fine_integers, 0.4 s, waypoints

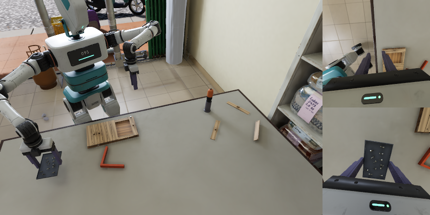R 517 -450 858, 0 0 -100, 48 88 0, 96. L 401 170 993, 0 0 -100, 95 -31 0, 43. Base. Camera 1353 -382 1761, -58 47 -66, 64 77 -2
51666,-44996,85824,-7749,-30402,-37,9574,40051,17043,99274,25392,18493,87,4325,0,0,0

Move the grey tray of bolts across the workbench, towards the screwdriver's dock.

51712,-44931,86821,-7740,-30391,-54,8572,39998,17088,99263,25385,18486,87,4325,-2,7,-3
